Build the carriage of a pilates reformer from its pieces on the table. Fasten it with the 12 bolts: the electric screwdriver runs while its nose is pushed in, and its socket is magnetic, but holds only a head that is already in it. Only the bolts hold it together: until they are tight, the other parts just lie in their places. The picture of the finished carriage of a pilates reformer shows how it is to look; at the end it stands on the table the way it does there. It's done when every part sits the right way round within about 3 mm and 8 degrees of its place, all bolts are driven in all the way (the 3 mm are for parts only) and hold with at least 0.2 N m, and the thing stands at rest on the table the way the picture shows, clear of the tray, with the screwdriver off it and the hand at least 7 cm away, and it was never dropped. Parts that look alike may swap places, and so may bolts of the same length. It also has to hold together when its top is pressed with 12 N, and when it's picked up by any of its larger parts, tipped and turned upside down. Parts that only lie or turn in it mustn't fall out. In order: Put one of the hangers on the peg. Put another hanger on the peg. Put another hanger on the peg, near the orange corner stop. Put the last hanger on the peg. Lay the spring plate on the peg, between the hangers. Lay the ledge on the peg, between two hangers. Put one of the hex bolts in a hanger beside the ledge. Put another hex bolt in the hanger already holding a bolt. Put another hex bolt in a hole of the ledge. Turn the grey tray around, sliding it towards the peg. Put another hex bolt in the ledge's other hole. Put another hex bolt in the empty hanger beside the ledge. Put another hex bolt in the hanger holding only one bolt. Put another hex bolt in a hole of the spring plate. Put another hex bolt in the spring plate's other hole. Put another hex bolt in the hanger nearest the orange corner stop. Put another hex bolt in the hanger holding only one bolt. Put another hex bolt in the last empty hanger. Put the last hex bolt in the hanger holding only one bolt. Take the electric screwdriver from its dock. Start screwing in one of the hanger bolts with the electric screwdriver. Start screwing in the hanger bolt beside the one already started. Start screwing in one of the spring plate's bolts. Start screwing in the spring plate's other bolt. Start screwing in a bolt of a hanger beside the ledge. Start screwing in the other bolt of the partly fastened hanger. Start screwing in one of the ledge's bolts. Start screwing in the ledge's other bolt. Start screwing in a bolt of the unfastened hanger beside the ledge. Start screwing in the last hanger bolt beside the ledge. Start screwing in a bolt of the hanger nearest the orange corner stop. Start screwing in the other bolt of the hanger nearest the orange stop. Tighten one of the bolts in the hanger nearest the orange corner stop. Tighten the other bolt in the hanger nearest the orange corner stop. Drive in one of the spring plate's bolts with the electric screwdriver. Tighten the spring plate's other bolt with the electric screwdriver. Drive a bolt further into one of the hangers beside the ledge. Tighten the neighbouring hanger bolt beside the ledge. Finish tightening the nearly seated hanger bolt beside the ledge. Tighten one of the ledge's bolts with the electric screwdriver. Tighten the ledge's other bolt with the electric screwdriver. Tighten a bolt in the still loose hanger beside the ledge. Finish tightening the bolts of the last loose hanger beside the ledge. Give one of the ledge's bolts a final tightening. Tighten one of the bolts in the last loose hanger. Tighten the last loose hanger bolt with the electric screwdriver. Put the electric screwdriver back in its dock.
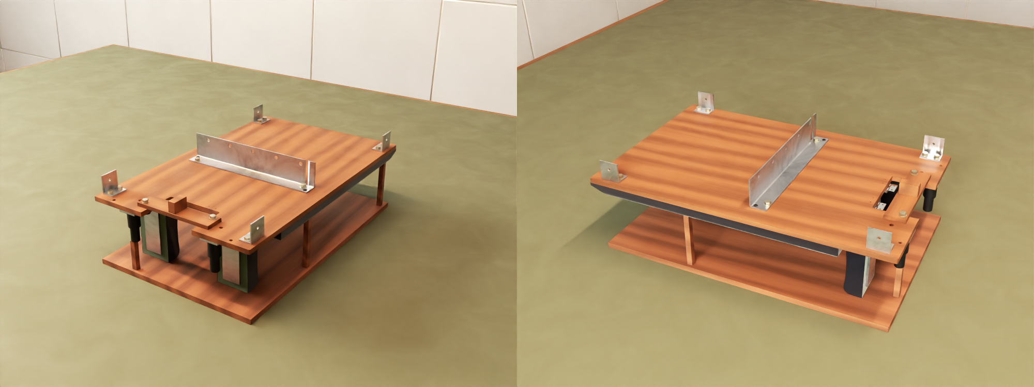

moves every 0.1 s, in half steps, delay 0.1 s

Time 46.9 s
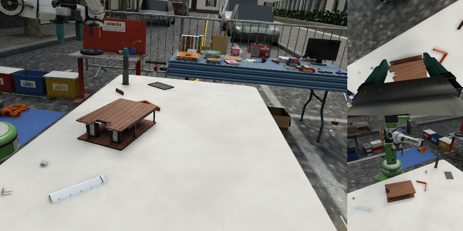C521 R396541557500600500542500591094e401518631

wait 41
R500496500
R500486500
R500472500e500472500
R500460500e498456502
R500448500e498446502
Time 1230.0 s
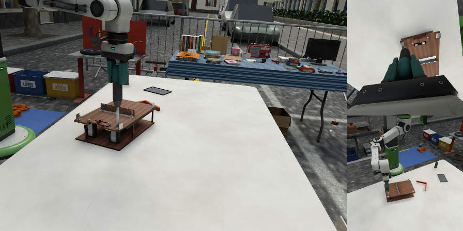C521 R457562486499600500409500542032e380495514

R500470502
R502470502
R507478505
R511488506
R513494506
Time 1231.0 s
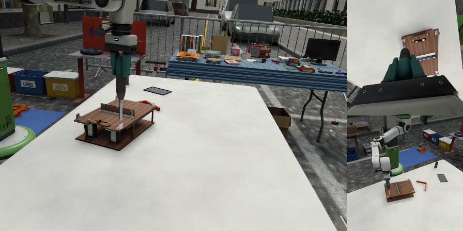C521 R459556487499600500409500542032e382493514

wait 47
R503500492502500502500
R510502477507500509500
R517504471511500516500
R523508475513500519500
R521514485510500514500
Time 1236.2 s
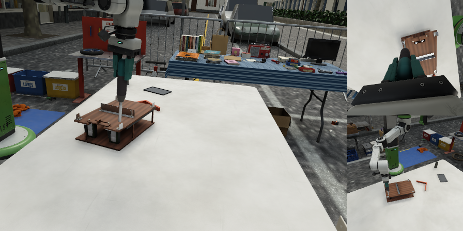C521 R461557483493600505410491542032e392492517

R511516496
R502514500
R498506500
R500502500
R500502500
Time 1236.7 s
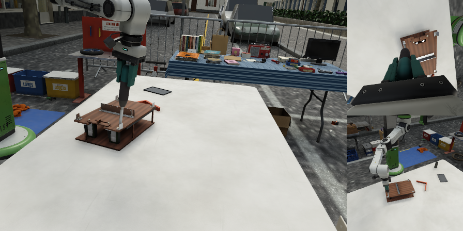C521 R464561481487599510410484542032e404492522

hold
hold
hold
hold
hold
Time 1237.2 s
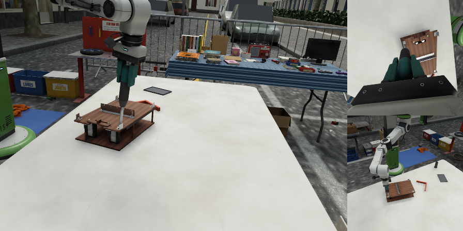C521 R464561481487599510410484542032e404492522

hold
hold
R496502499498500500500
R489500504495500495500
R482498509493500491500
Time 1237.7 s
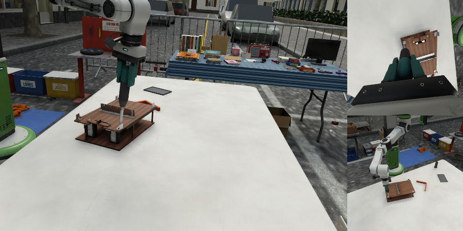C521 R464561482488599509410485542032e403492522

R478496512492500488500
R478496512492500488500
R478498512493500491500
R482500511493500491500
R490500508
